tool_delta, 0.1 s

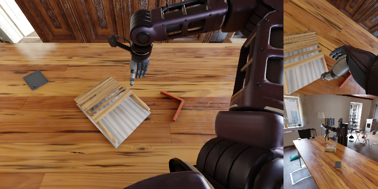R -32 346 335, -19 90 -40, 10 43 90, 59, tips 12 4 105, 18 76 106, 3 77 106, -10 77 102, -23 78 91. Base. Head -24 53. Camera 548, 0 80 60, 100 0 0

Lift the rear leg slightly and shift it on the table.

R502515504511506514504t500497500i500502500m500501500r500501500l500500500 B500500500
